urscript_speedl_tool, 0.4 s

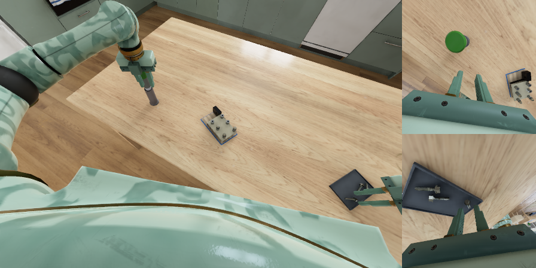R 573 564 32, -54 84 -3, -13 -12 -98, 23. L -210 410 432, 0 100 0, 100 0 0, 29. Base. Camera 601, 0 89 46, 100 0 0

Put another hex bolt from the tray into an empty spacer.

speedl(in_tool([0.020, -0.002, 0.028, 0.00, 0.00, 0.00]), a=5) # right
rq_move(201) # right
speedl(in_tool([0.000, 0.000, 0.000, 0.00, 0.00, 0.00]), a=5) # left
rq_move(188) # left
set_base([0.000, 0.000, 0.000])
